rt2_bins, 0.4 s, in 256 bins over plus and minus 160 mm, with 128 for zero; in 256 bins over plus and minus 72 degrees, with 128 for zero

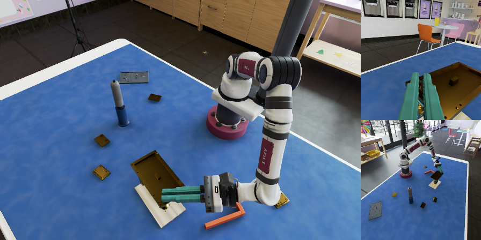R 451 100 162, 65 -74 -17, -75 -66 -2, 6. Camera 628 296 724, -51 -46 -73, -68 73 2

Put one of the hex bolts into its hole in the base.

0 127 128 127 128 128 128 255
